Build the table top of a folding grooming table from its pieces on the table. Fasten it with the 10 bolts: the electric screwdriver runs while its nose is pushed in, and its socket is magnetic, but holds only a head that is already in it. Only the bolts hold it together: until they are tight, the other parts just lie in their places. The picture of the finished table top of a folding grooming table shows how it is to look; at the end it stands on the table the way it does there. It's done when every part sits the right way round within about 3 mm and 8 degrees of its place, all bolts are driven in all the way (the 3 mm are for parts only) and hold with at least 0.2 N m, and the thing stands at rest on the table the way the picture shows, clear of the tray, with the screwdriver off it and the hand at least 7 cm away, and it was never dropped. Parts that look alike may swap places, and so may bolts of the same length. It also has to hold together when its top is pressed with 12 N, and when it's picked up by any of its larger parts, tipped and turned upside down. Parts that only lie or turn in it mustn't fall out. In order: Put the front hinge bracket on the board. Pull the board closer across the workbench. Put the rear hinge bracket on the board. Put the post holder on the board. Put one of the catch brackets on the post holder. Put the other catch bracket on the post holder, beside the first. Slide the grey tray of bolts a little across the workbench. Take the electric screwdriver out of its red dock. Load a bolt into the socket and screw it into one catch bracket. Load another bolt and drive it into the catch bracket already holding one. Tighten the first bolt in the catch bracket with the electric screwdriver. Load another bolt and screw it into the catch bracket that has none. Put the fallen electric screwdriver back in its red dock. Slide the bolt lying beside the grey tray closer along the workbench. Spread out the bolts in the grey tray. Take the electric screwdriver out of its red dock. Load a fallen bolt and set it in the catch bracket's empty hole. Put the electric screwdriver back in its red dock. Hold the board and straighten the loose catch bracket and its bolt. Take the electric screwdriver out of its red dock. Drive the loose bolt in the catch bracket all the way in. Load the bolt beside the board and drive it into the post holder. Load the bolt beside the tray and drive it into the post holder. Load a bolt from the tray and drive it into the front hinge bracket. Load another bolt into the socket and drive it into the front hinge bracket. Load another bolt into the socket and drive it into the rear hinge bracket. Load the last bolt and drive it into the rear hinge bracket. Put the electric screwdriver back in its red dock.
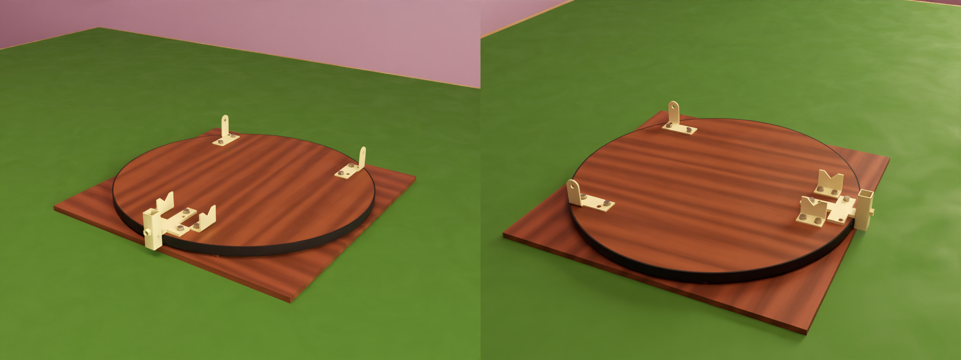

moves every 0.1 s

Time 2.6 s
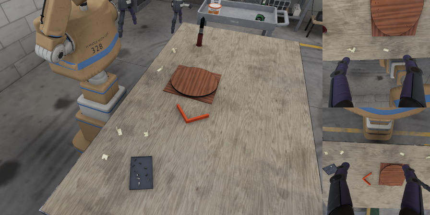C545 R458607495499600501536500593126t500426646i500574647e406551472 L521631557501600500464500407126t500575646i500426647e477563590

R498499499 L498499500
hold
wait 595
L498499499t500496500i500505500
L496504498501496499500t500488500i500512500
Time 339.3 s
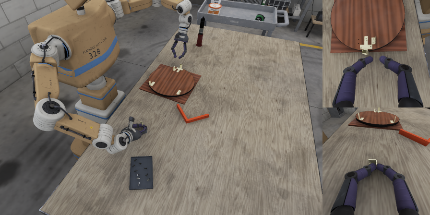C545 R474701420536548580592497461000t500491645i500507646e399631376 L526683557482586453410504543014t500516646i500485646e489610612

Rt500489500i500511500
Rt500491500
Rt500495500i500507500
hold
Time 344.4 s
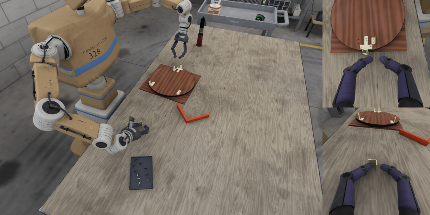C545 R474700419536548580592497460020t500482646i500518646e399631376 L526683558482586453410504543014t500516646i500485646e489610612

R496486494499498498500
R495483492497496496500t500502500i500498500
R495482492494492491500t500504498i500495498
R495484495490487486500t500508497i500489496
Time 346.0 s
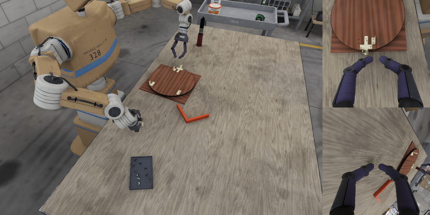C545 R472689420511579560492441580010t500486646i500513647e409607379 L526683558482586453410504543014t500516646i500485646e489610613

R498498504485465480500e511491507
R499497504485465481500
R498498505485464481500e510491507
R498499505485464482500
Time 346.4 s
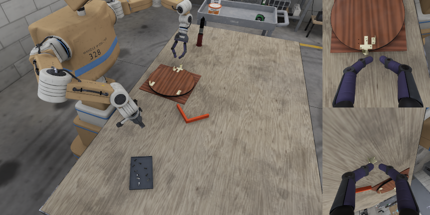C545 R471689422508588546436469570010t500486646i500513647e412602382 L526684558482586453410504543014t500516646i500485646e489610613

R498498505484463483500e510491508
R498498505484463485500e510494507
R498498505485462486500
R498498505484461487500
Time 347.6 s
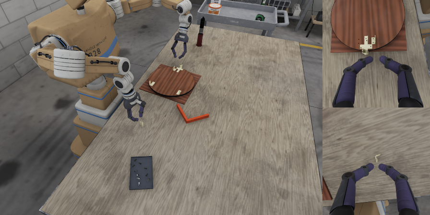C545 R469689426521598496443510419010t500486646i500513647e424590395 L526683558482586453410504543014t500516646i500485646e489609612

R498499502489478498500
R498499502493486499500
hold
R498499500499499500500
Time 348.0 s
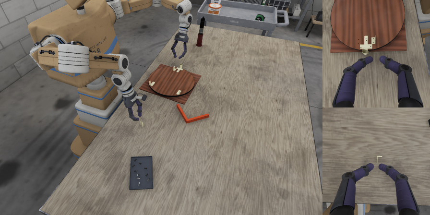C545 R469689427525596491464501407010t500486646i500513647e426589398 L526684558482586453410504543014t500516646i500485646e489609612

hold
hold
hold
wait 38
R499501499
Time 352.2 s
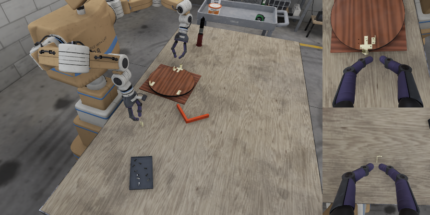C545 R469689427525596490463500407010t500486646i500513647e426589398 L526684558482586453410504543014t500516646i500485646e489609612

R500504497
R501508497500500499500
R502510497e504515497
R502510497
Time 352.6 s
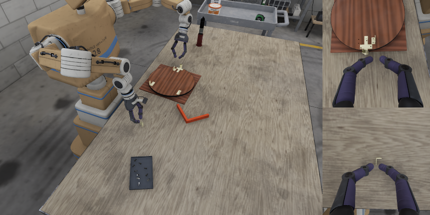C545 R470693426525596490463500407010t500486646i500513647e427592397 L526683558482586453410504543014t500516646i500485646e489609612

R501509497e503515497
R501507498
R501505499
R500502500
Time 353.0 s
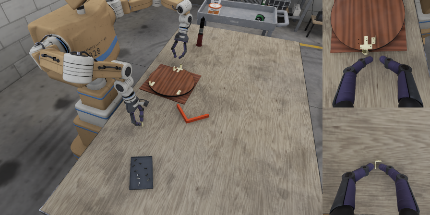C545 R471697425526596490463500407010t500486646i500513647e428597396 L526684558482586453410504543014t500516646i500485646e489609612

R499500500
hold
Rt500504500i500495500
hold
R499499500499500500500t500504500i500494500
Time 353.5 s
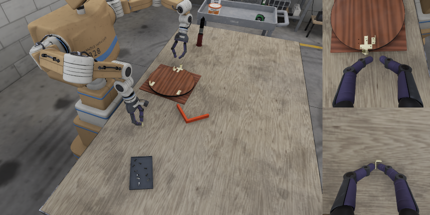C545 R471697425526596490463500407003t500489646i500510647e428597396 L526684558482586453410504543014t500516646i500485646e489609612

Rt500504500i500494499
Rt500504500
Rt500504500
Rt500502499i500495498
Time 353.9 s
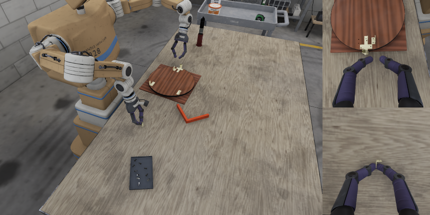C545 R471697425526596489463499407000t500492646i500507647e429597397 L526684558482586453410504543014t500516646i500485646e489609612

Rt500506497i500489495
Rt500509494i500483491
Ri500484492
Rt500510495
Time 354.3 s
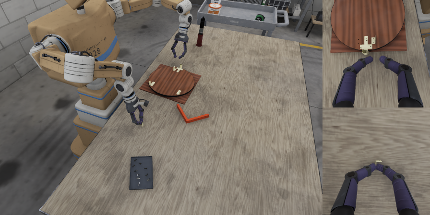C545 R471697425526596489463499407000t500492645i500505646e429597397 L526684558482586453410504543014t500516646i500485646e489609612

hold
hold
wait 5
R499496500 L497498495499499499500t500499500i500503499
R499492500501500499500 L495497488497498496500t500495498i500508497
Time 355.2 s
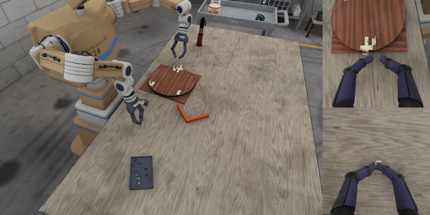C545 R471696425526596490464500407000t500492645i500505646e429596397 L525683556483586452409506542013t500515646i500486646e489609613

R502487502502501498500 L492496478494495492500t500492497i500513495
R506483505504502497500 L490494467491493489500t500491496i500514494
R513480510507504495500 L489493459489491487500t500493498i500510496
R522481516511507492500 L488492453487490485500i500506498
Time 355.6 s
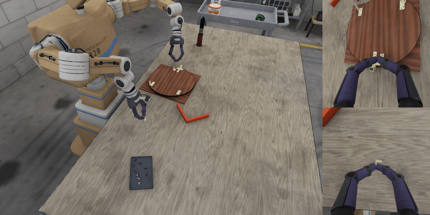C545 R476689429531595496459510409000t500493645i500505646e426594395 L522682541504581441408526530000t500509643i500496642e483614621

R530482521514508489500 L487492449486489484500t500505503i500491504
R535482525517509488500 L486493448485489483500i500491504
R537483528519510488500 L486493448485489483500
R538484530521510488500 L486493448485489483500e512521483
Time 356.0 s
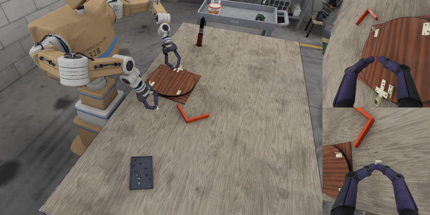C545 R492682441547587514451539422000t500493645i500505646e426597394 L518679518532563429415552507009t500513646i500488646e482621621

R538485530521509488500 L486493448485489483500
R539484529522508489500 L486493446486489483500
R537484526521507490500 L486493448486490483500
R533487523519506492500 L486494451487490484500e489581450
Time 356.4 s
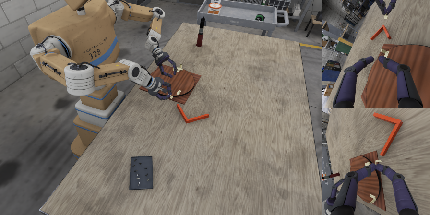C545 R509675454561572533450567445000t500493645i500505646e428606394 L514676495555537425431570484010t500514646i500487646e488638607

R528489521517505493500 L489496455488489485500e473589441
R521491517514504494500 L493499458489488486500
R513494510509503496500 L497500462490490487500
R506496505i500485493 L500499467493492489500
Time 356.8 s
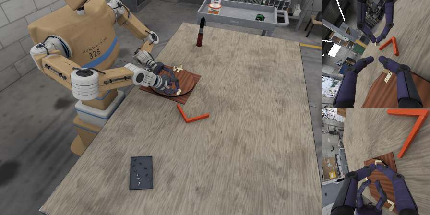C545 R518672460567562541452578460000t500493645i500505646e431612396 L512674477570516430447577465010t500514646i500487646e478667581

L503499476496495493500
L504500484497497496500
L503499491
L501499496
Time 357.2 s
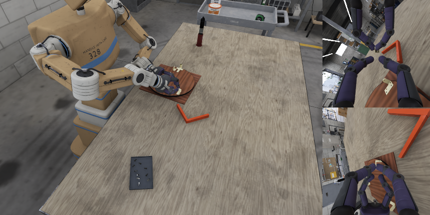C545 R518672461567562541452578460000t500493645i500505646e431613396 L514674471573510432452578460010t500514646i500487646e474671572

hold
hold
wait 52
L500498499501500499500
L503497497501499498500
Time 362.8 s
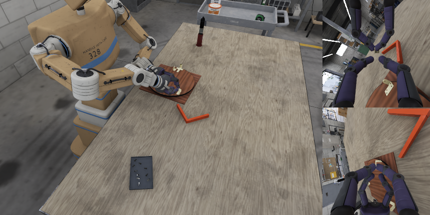C545 R518672461567562541452578460000t500493645i500505646e431613396 L514675470573510432453579461010t500514646i500487646e475671571

L505496495501499497500
L506497494502499496500
L507498494502498497500e503495491
L507498494
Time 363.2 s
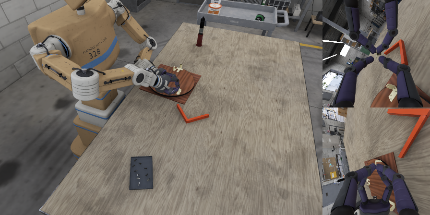C545 R518672461567562541452578460000t500493645i500505646e431613396 L518674468575508434457582462010t500514646i500487646e475670567

L506499495500500499500
L505499496
L502499498
hold
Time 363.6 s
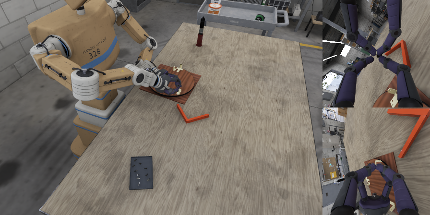C545 R518672461567562541452578460000t500493645i500505646e431612396 L520674466575508434458582462010t500514646i500487646e476669566

hold
Lt500495500i500504500
hold
Lt500495500i500505500
Lt500495500i500505500
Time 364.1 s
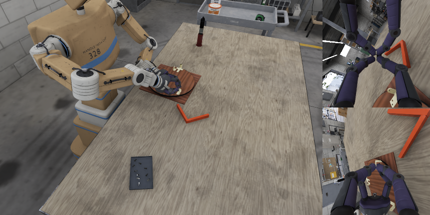C545 R518672461567562541452578460000t500493645i500505646e431612396 L520674466575508434458582462002t500509646i500490647e476669566

Lt500495500i500505500
Lt500499500i500503500
Lt500496498i500506497
Lt500492496i500512494
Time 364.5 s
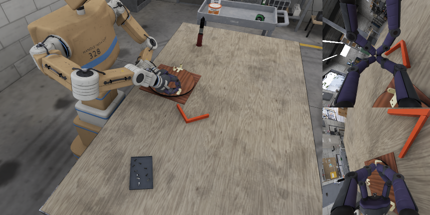C545 R518672461567562541452578460000t500493645i500505646e431612396 L520674466575508434458582462000t500507646i500493647e476669566

Lt500489494i500515492
L499498500
Rt500508497i500489495 Lt500489495i500515493
Rt500503499i500496499
Rt500499500i500501500
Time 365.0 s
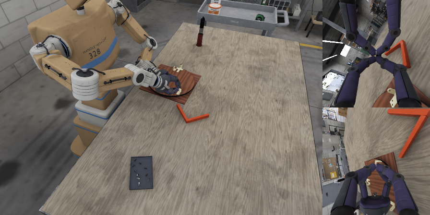C545 R518672461567562541452579460000t500492645i500505646e431612396 L520674466575508434458582462000t500506646i500494646e476669566

Rt500497500i500503500
Rt500495500i500505500
Ri500504500
Rt500497500
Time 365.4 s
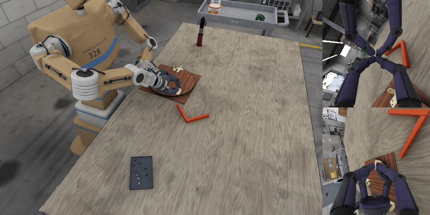C545 R518672460567562541452578460004t500488645i500509646e430612396 L520674466575508434458582462000t500506646i500493646e476669566

Rt500498500
hold
hold
hold
hold
hold
hold
hold
Rt500501500
hold
hold
hold
hold
hold
hold
Rt500501499
hold
hold
hold
hold
hold
hold
Rt500500501
hold
Rt500499501
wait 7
Rt500500499
hold
hold
hold
hold
hold
Rt500500501
hold
hold
hold
hold
hold
Rt500501500
hold
hold
hold
Rt500500499
hold
R498498500
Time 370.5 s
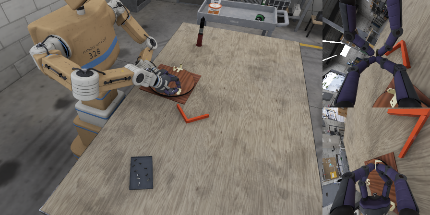C545 R518672461567562541452578460007t500487645i500511646e431612396 L520674465575508434458582462000t500506646i500493646e476669566

R496496500
R493493498i500502500
R489489494t500500501
R485486492i500502500
